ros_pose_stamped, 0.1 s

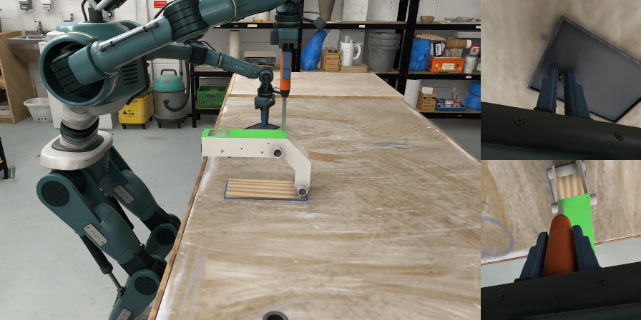R 571 -94 345, 0 0 -100, 0 -100 0, 29. L 532 485 16, 0 0 -100, -42 -91 0, 10. Base. Camera 487 -1218 560, -3 92 -39, 100 4 0
right_pose: {position: {x: 0.5708, y: -0.0938, z: 0.3446}, orientation: {x: 1.000, y: 0.000, z: 0.002, w: 0.001}}
right_gripper: {position: 0.0290}
left_pose: {position: {x: 0.5325, y: 0.4845, z: 0.0161}, orientation: {x: -0.977, y: 0.214, z: 0.000, w: 0.001}}
left_gripper: {position: 0.0104}
base: {forward: 0.0000, left: 0.0000, turn_left: 0.000}

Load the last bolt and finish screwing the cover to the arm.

right_pose: {position: {x: 0.5708, y: -0.0939, z: 0.3436}, orientation: {x: 1.000, y: 0.000, z: 0.001, w: 0.002}}
right_gripper: {position: 0.0003}
left_pose: {position: {x: 0.5320, y: 0.4846, z: 0.0158}, orientation: {x: -0.977, y: 0.215, z: 0.000, w: 0.001}}
left_gripper: {position: 0.0209}
base: {forward: 0.0000, left: -0.0001, turn_left: 0.000}
